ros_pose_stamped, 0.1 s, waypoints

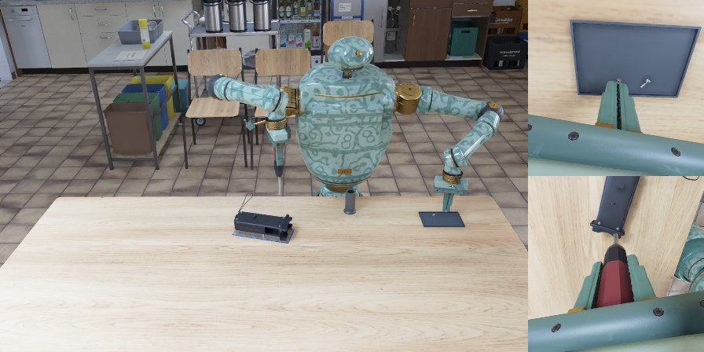R 472 -270 302, -1 2 -100, -97 -24 0, 30. L 387 352 39, 1 -2 -100, -22 -98 2, 2. Base. Camera 1987 -254 1078, -87 -4 -48, -2 100 -4
right_pose: {position: {x: 0.4725, y: -0.2705, z: 0.3024}, orientation: {x: -0.788, y: 0.616, z: 0.010, w: 0.008}}
right_gripper: {position: 0.0296}
left_pose: {position: {x: 0.3874, y: 0.3523, z: 0.0387}, orientation: {x: 0.994, y: -0.110, z: 0.005, w: 0.011}}
left_gripper: {position: 0.0017}
base: {forward: 0.0000, left: 0.0000, turn_left: 0.000}

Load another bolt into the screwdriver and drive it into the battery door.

right_pose: {position: {x: 0.4738, y: -0.2624, z: 0.3040}, orientation: {x: -0.788, y: 0.616, z: 0.010, w: 0.008}}
right_gripper: {position: 0.0000}
left_pose: {position: {x: 0.3986, y: 0.3196, z: 0.0581}, orientation: {x: 0.984, y: -0.161, z: 0.024, w: 0.070}}
left_gripper: {position: 0.0001}
base: {forward: 0.0000, left: 0.0007, turn_left: 0.000}
